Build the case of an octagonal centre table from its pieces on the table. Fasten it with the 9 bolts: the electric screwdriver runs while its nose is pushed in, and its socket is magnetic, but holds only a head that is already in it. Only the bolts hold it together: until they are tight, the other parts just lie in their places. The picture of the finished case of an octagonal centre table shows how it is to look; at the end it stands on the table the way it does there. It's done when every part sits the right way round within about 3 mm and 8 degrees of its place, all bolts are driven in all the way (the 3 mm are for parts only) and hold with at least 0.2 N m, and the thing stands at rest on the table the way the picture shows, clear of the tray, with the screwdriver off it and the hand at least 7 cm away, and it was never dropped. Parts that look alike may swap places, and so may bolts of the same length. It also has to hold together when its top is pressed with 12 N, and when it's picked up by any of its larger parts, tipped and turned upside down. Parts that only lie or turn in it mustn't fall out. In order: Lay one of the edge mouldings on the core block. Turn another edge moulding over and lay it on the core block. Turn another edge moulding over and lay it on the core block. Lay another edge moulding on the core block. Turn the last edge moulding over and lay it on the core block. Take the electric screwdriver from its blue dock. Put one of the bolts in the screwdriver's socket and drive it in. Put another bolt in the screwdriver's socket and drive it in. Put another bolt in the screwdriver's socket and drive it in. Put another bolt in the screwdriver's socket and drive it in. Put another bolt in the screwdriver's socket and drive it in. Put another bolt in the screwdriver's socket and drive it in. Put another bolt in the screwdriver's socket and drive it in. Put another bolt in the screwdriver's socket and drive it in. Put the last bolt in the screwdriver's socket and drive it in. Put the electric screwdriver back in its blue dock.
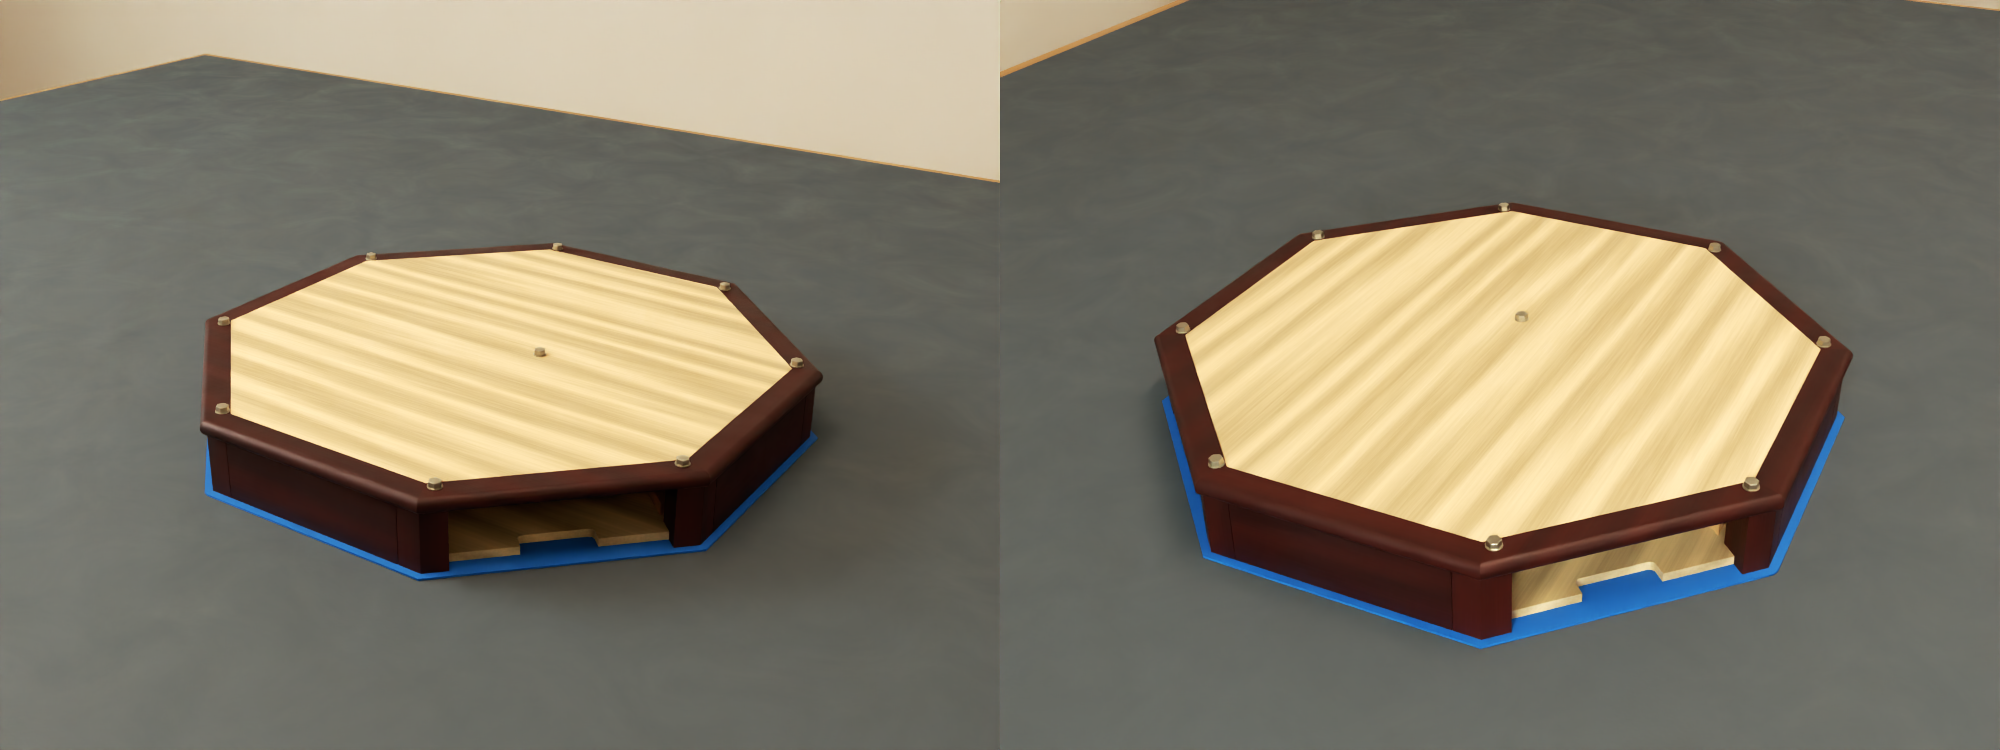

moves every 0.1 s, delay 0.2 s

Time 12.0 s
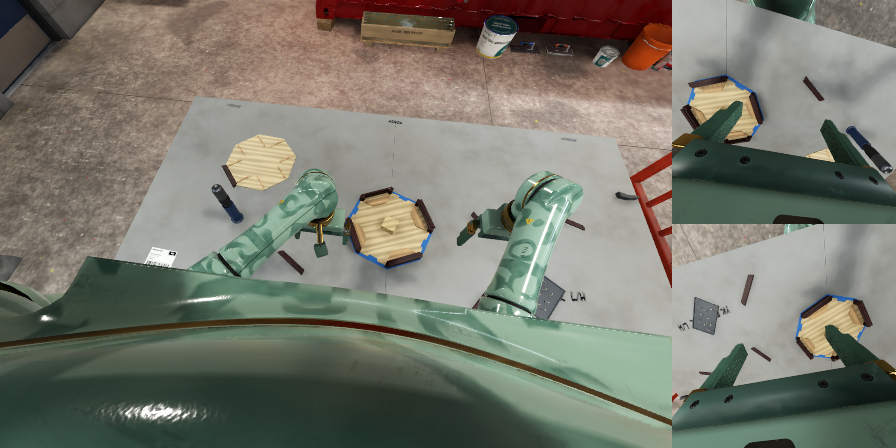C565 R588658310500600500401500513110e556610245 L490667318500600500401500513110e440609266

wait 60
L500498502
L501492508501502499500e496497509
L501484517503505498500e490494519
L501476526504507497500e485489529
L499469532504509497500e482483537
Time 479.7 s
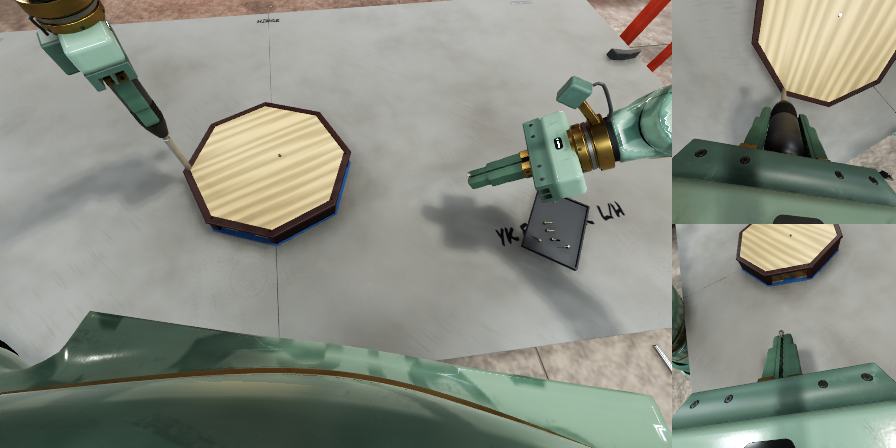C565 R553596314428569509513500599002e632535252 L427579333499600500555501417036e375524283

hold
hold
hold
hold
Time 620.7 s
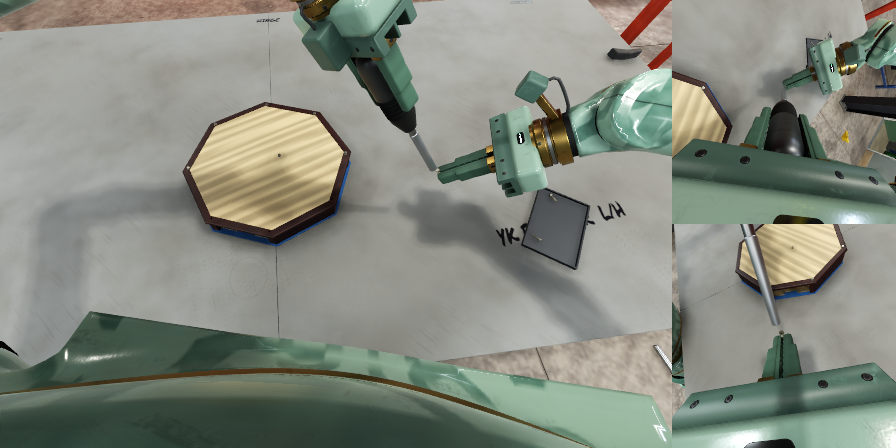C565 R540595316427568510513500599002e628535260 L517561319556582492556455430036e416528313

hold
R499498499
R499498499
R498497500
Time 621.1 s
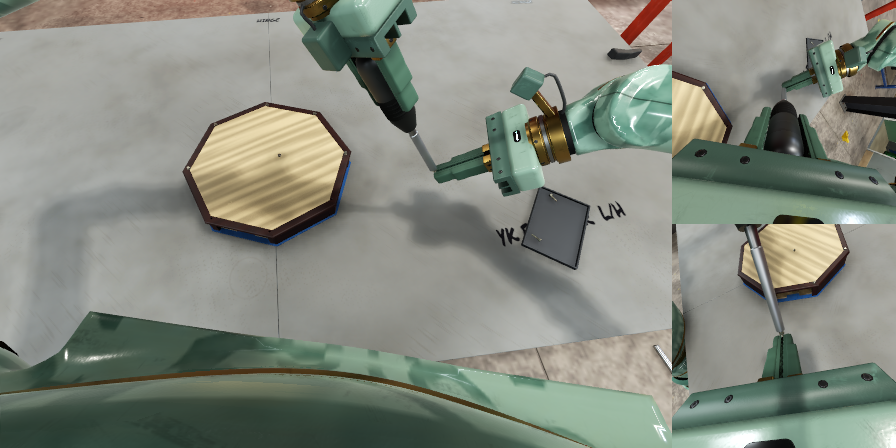C565 R539594315427568509513501599002e628534261 L517561319556582492556455430036e416528313

R498497500
R499497500
R500497499
R501497499
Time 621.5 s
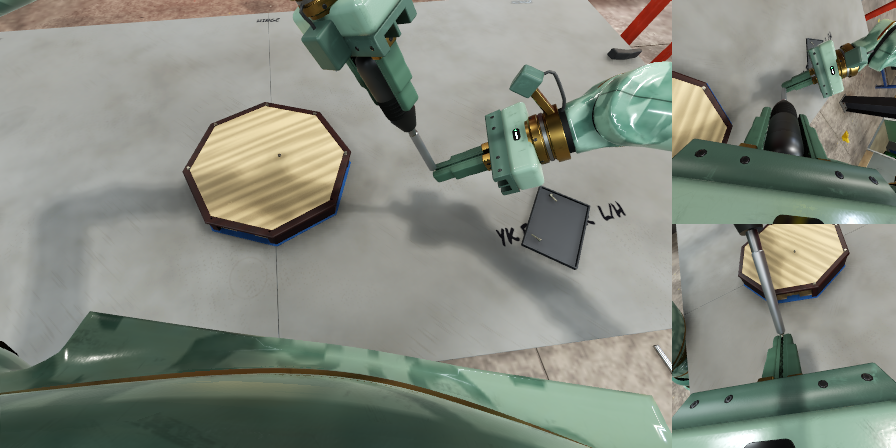C565 R538593315427568509513501599002e627534261 L517561319556582492556455430036e415528313

hold
hold
R499499500
hold
R499499500
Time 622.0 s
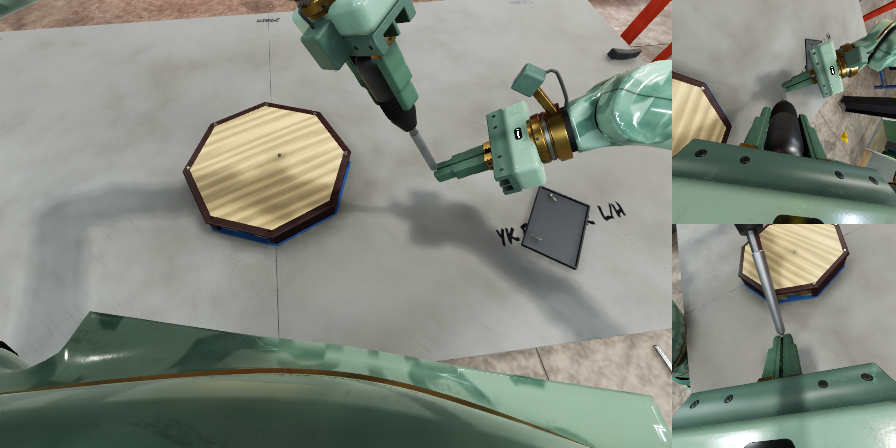C565 R539593315427568509513501599002e628534261 L517561319557582492556454431036e415528313

hold
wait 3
L500499499500501500500
L500499499502503500500
L501499499506508499500
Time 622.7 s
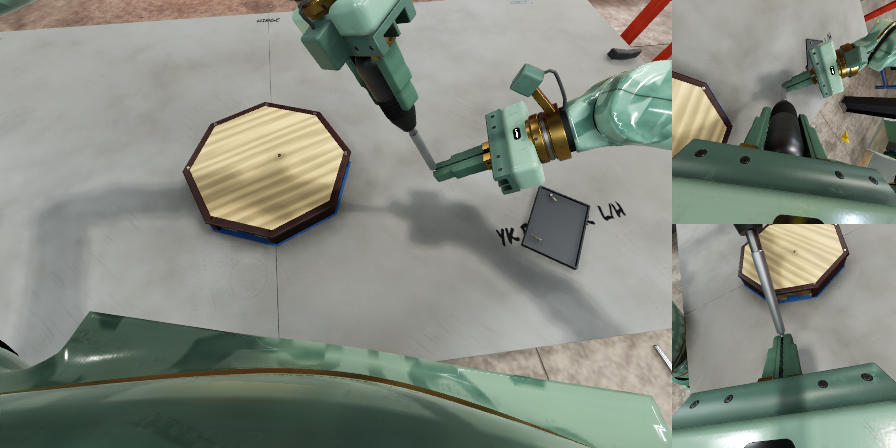C565 R538593315427568509513501599002e627534261 L517561319557582492556455430036e415528313

L501500499511516498500
L501500499515522498500
R499499499 L500500499517525497500
L500500499519527497500
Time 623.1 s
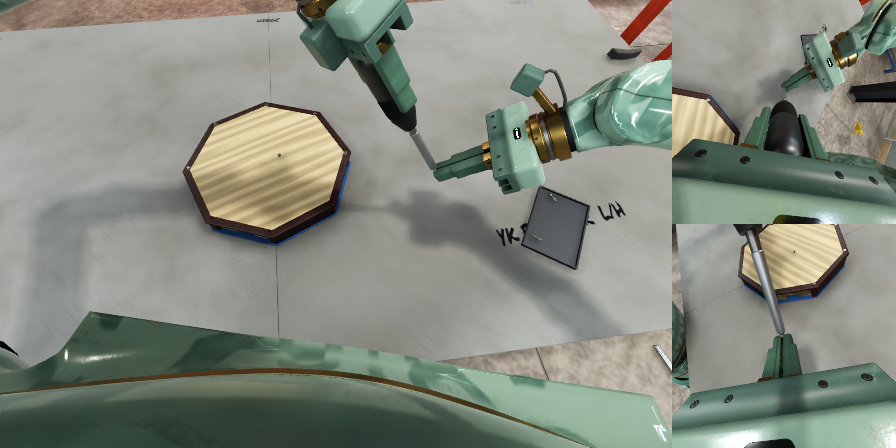C565 R538593315427568509513501599002e627534261 L518561319556582493539466414036e416528313

L500500499519528497500
L500499499519528497500
L500499499519527497500
L500499499519527497500
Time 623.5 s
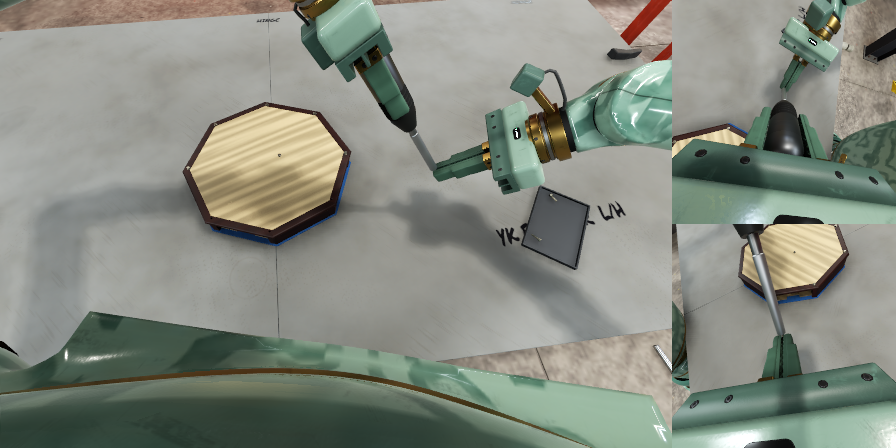C565 R538593315427568509513501599002e627534261 L518561319557582492499492400036e415527313

L499498499519528498500
L499498499516522498500
L500499499506508499500
L500499499497495501500
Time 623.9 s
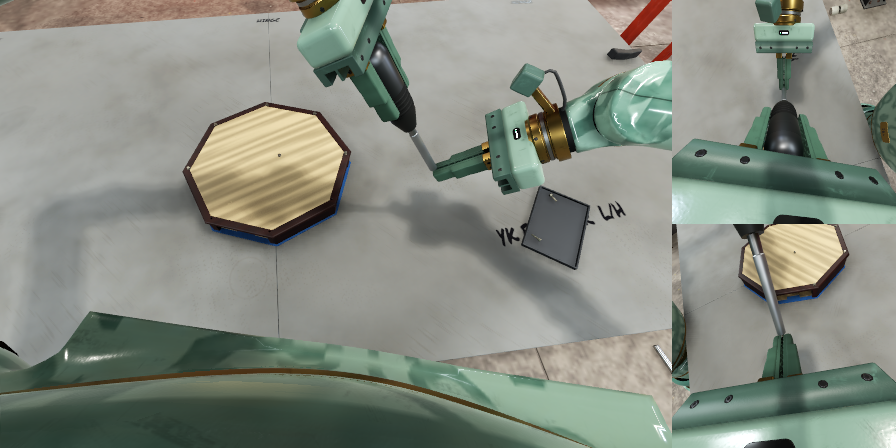C565 R538593315427568509513501599001e627534261 L518561318557582493462518409036e415526312

L500498500492488502500
L500498500492488501500
hold
L499499499499498500500
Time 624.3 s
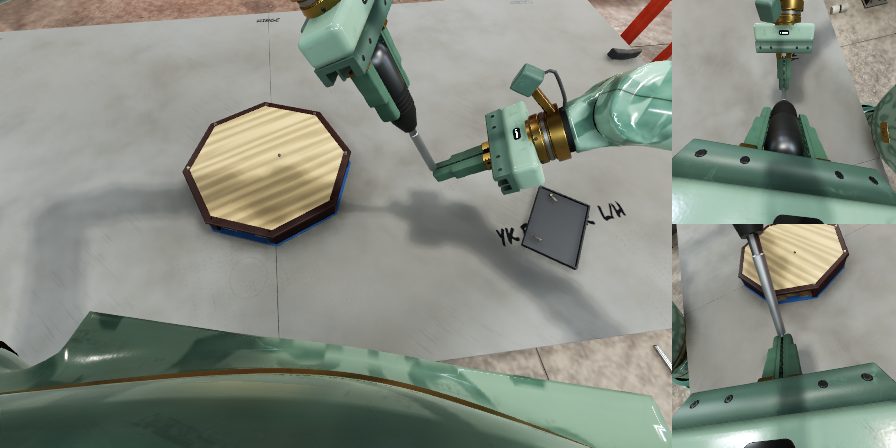C565 R538593315427568509513501599002e627534261 L518561318556582493473510404036e416526313

hold
hold
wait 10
R499499499500500500514
R499499499500500500509
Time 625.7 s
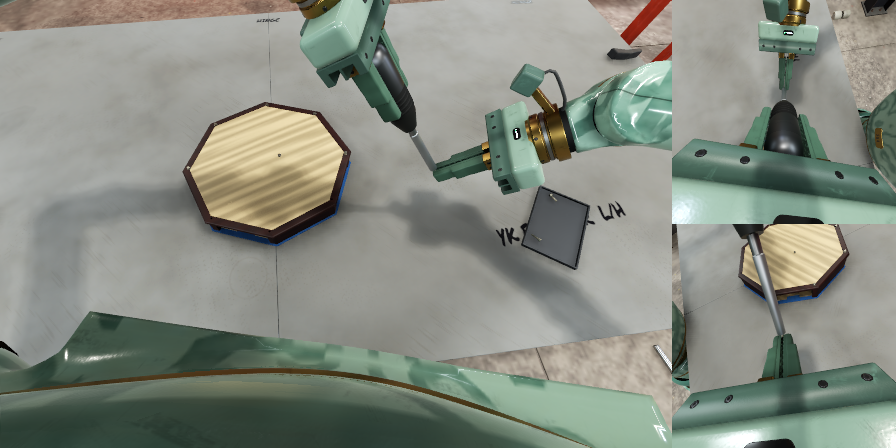C565 R538593315427568509513501599002e627534261 L518561318556582493475509404036e415527313

hold
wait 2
R501498499
R504496499
R509493498501499499500
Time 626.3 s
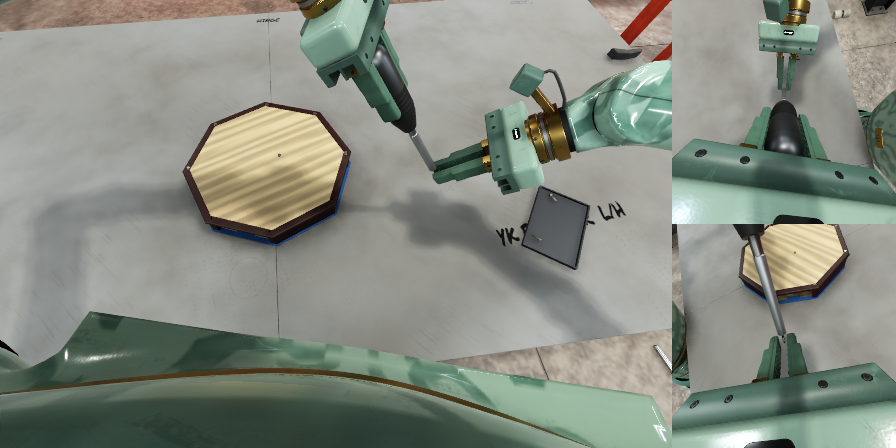C565 R538593315427568509513501599011e628534261 L518561318556582493475509404036e415526313

R514492497504497498504 L498498499500500501500
R519495495509491494500 L493498499501500504500
R522501494514484490497 L488499498501500509500
R525509493520476486500 L481501497502500515500
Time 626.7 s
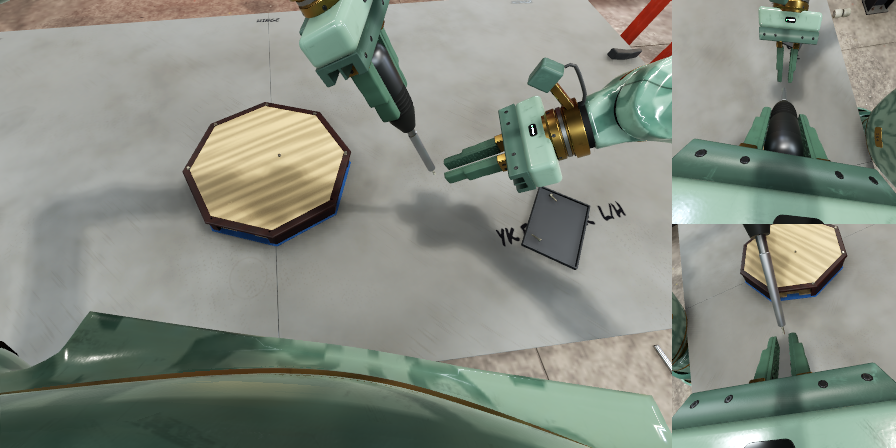C565 R544591314429570509507494600015e630533256 L516561318554584493474509404036e415525312

R527515492523469483500 L477502496503500518500
R529517491523466482500 L475504496503500520500
R528517491522465483500 L475505496503500521500
R527517491519465484500 L476507496503500520500
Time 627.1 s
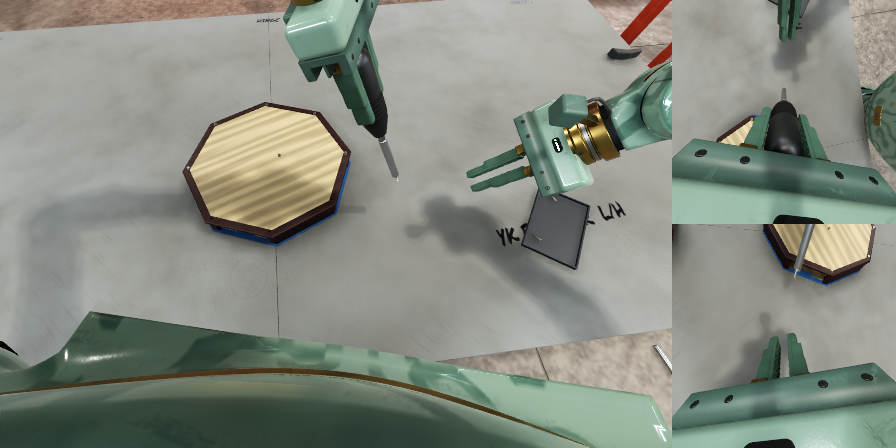C565 R556596311444582507462467586012e632534252 L507563317532595496473505404036e418516312

R526516492516465484500e502499496 L479508496503500518500
R527516492515463483500 L483510497502500515500
R528515491514462483500 L488511497501500511500
R528515491512462485500 L493509498501500506500
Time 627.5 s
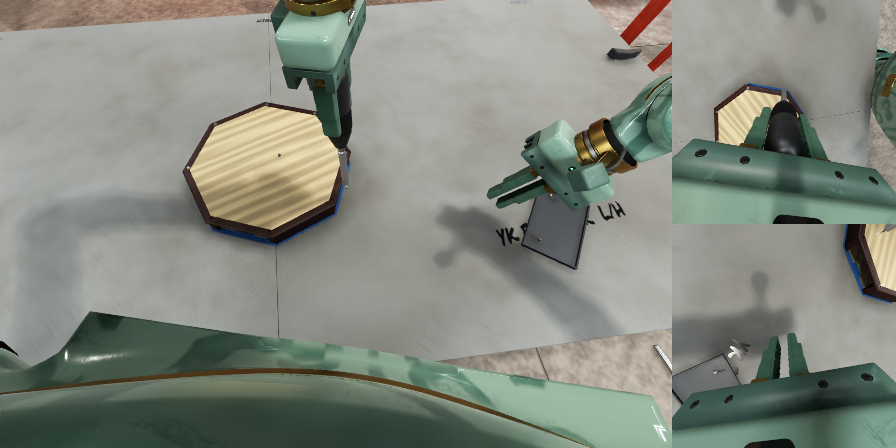C565 R568604308461592505418463543012e633534250 L498567316505600500472501404036e423508311

R527515492509462485500 L498505499
R527515492507461485500
R527515492506460485500
R527514492504461486500
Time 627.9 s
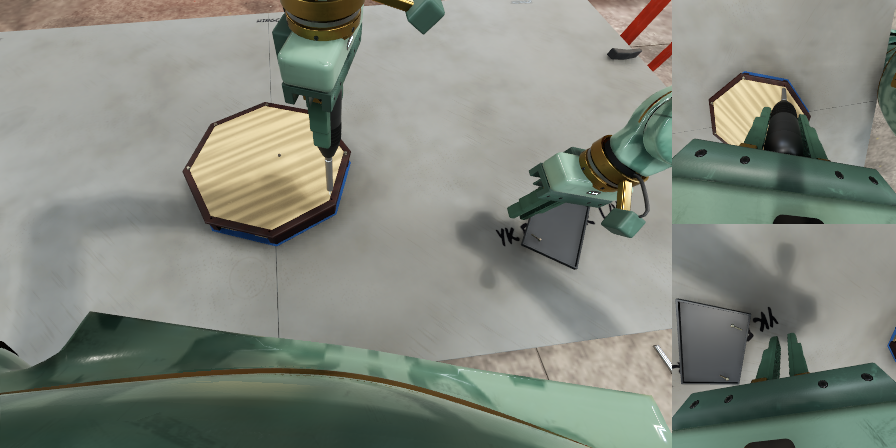C565 R580610305480598502403481485012e633536248 L497570315500600500472500404036e425508311

R523512492502466487500e500500500
R517509494500474490500
R511505497500483494500 L499499499
R506502498500492497500
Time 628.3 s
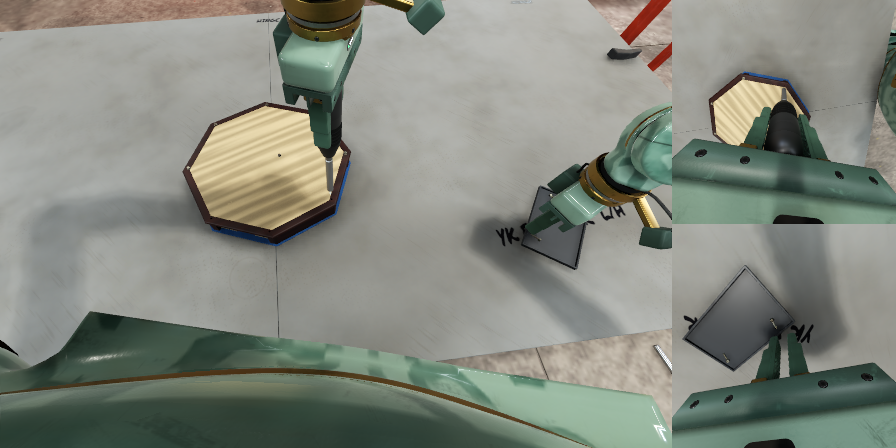C565 R590616302498600501421499439012e633537247 L497570316500600501472501404036e424508311

hold
hold
hold
hold
hold
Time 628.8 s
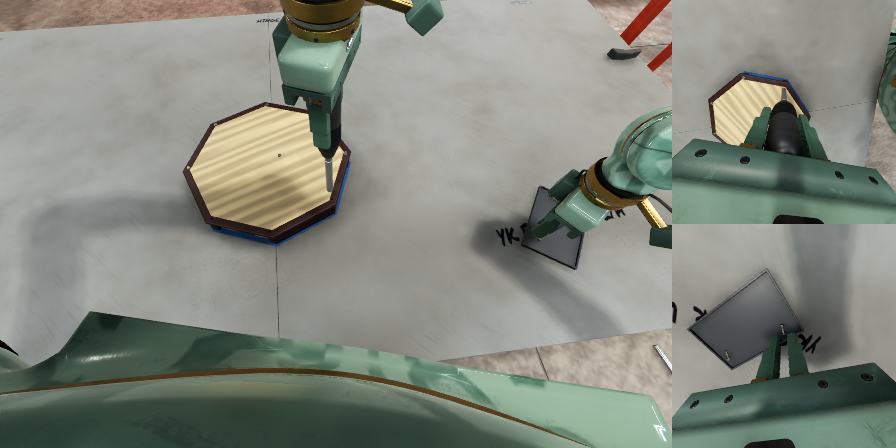C565 R591616302500600501425501434012e633537247 L497570315500600500472501404036e424508311

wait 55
L500500499
L501503499
L502506499
L502507499
L501505499
hold
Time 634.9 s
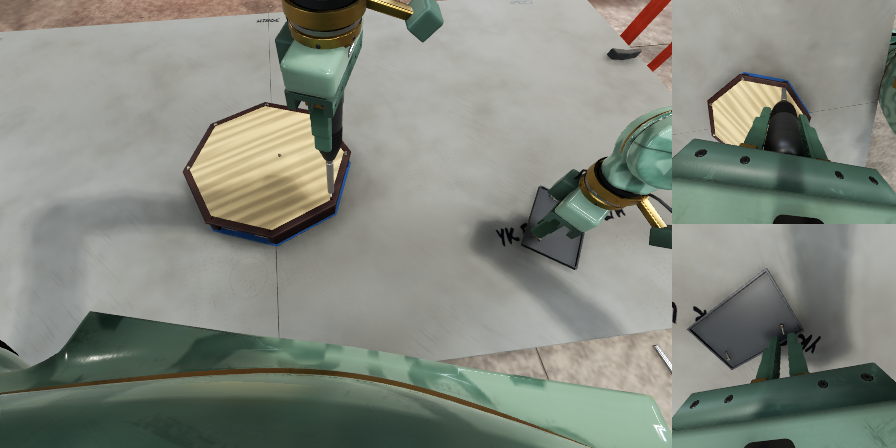C565 R591616302500600501425501434012e633537247 L497572315500600500472501404036e425510312

L499499500
L499499500
hold
L500499499
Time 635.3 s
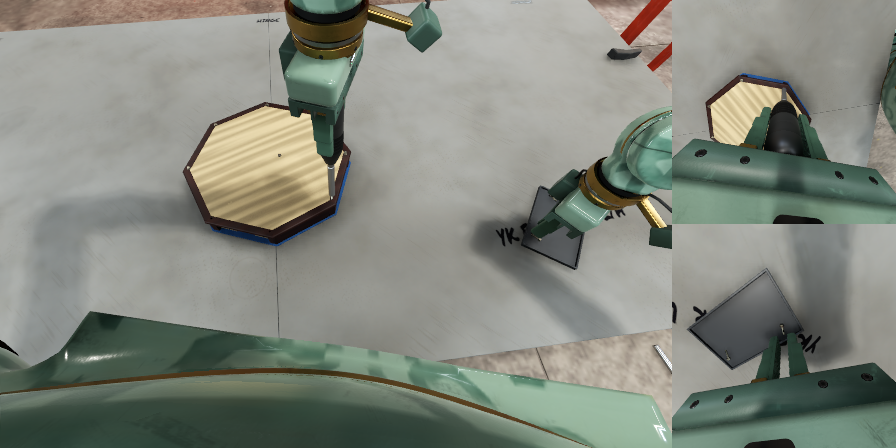C565 R591616302500600501425501434012e633537247 L497574315500600500472501404036e425510312

L500500499
hold
L500500499
L500500500
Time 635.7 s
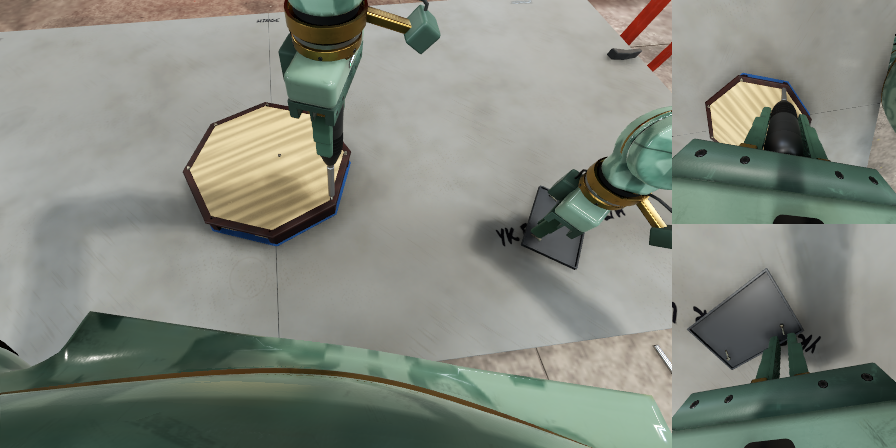C565 R591616302500600501425501434012e633537247 L497574315500600500472500404036e425511312

L500500500
hold
hold
hold
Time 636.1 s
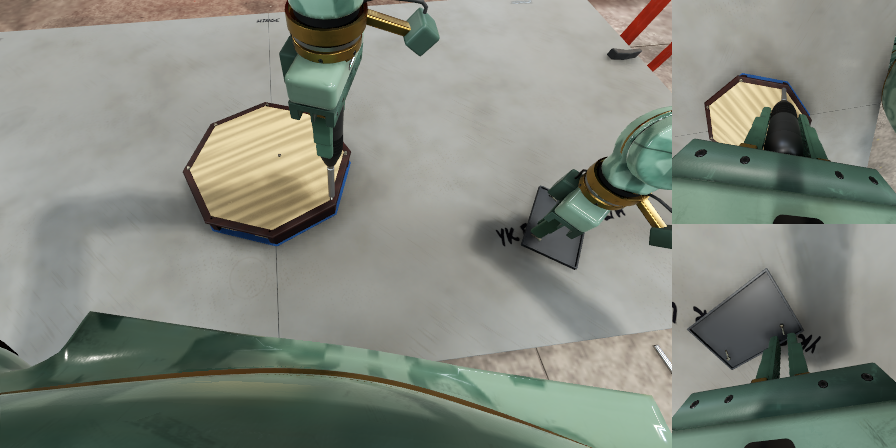C565 R591616302500600501425501434012e633537247 L497575315500600500472500404036e425511312

hold
hold
hold
R501501498 L500499499
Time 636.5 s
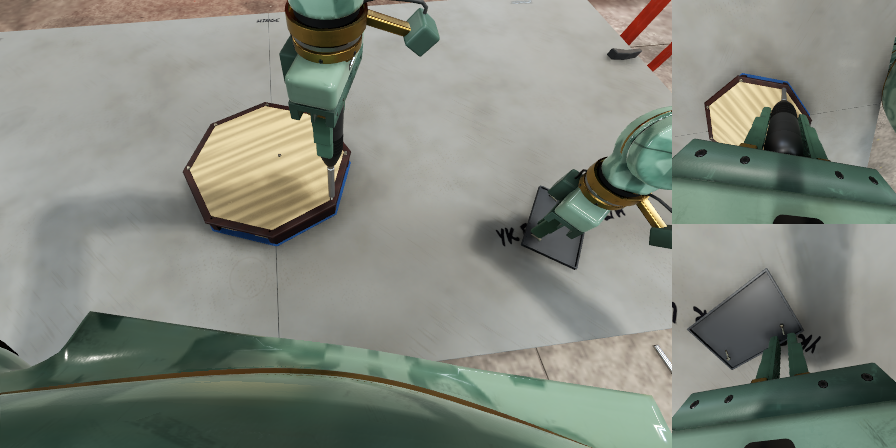C565 R591616302500600501425501434012e633537247 L497575315500600500472500404036e425511312

R505504494 L500500499
R508507490 L500501499
R507509491500500501500 L500501499
R505510494 L500502499
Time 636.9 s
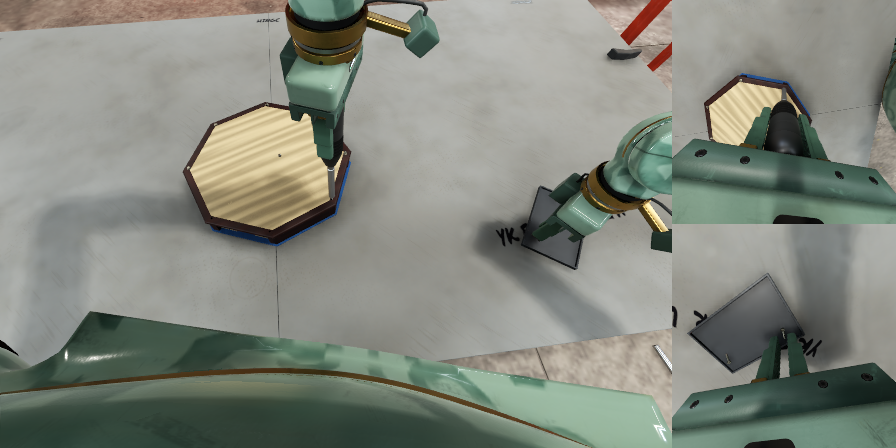C565 R593618300500600501425501434012e634538245 L497575315500600500472500404036e425511312

R503508497 L499502500
R500505499 L499502500
R500504500 L500502500
R500503500 L500503499
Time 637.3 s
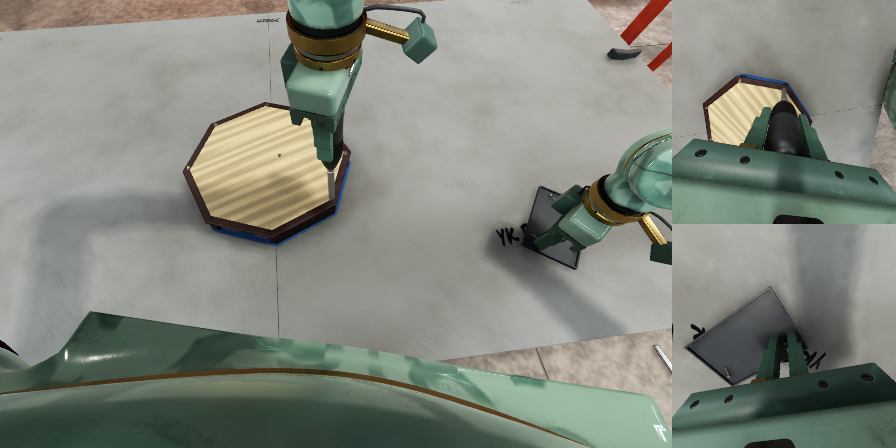C565 R594622298499600500425500434012e634539244 L497576315500600500472500404036e425512312

hold
hold
L499502500
hold
